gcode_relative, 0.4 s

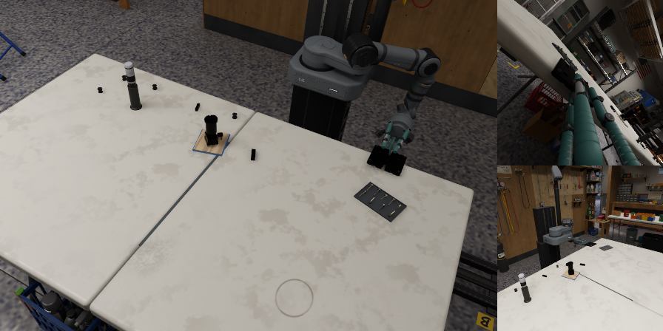R 213 373 13, 100 0 5, -5 5 100, 36. Base. Camera 1525 423 1098, -64 -31 -71, -47 88 4

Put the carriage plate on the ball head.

G91 G1 X5.6 Y-0.3 Z-0.1
